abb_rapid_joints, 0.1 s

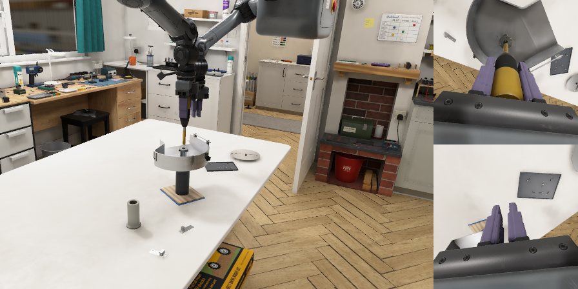R joints 79 37 -119 91 -55 -9 2, 450 -237 252, 0 0 -100, -63 -78 0, 13. L joints 84 13 -113 106 -67 -12 17, 356 32 327, -1 -1 -100, 27 -96 1, 36. Torso joints 691. Base. Camera -260 1127 652, 38 -86 -33, -91 -42 6
T_ROB_R: MoveAbsJ [79.1,36.7,-118.9,90.8,-54.7,-9.1,2.5], vmax, fine, tool0;
T_ROB_R: g_MoveTo 13.5;
T_ROB_L: MoveAbsJ [83.8,13.3,-113.5,105.7,-67.1,-11.8,16.7], vmax, fine, tool0;
T_ROB_L: g_MoveTo 36.2;
Set_torso [691.4];
Set_base [0.0,0.0,0.0];

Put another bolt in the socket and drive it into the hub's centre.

T_ROB_L: MoveAbsJ [83.4,13.0,-113.7,105.3,-67.0,-12.1,16.5], vmax, fine, tool0;
T_ROB_L: g_MoveTo 27.4;
Set_base [-0.1,0.0,0.0];
